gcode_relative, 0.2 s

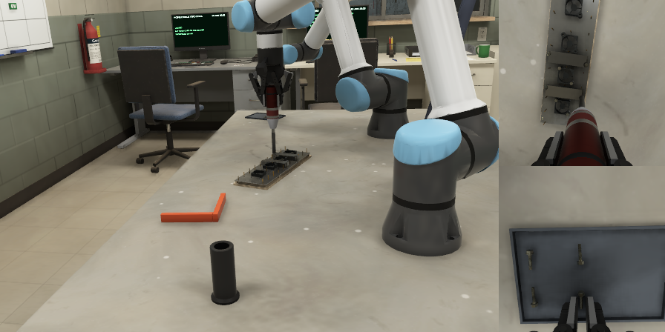R 531 -730 29, 0 -1 -100, 92 -40 0, 8. L 427 -86 196, 0 -1 -100, 98 -17 0, 36. Camera 209 1367 463, 19 -93 -31, -98 -18 -5

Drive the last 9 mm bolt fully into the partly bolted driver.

T1 G91 G1 X0.0 Y0.0 Z-0.9 A0.0 B0.0 C0.0 S8.4
T2 G91 G1 X0.0 Y0.0 Z-0.9 A0.0 B0.0 C0.0 S26.7
